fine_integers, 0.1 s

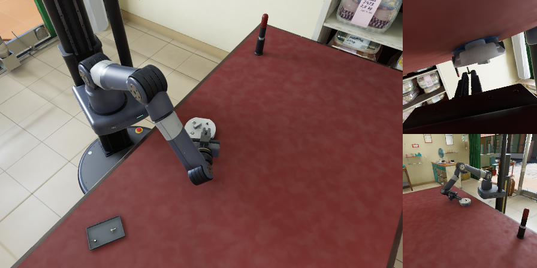R 438 261 65, -76 61 -21, -63 -78 1, 8. Base. Camera 1037 -154 966, -52 34 -78, 54 84 0
43849,26065,6533,-20392,7325,16539,829,0,0,0

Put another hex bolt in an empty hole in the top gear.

43842,26015,6441,-20393,7325,16537,0,7,-9,-1
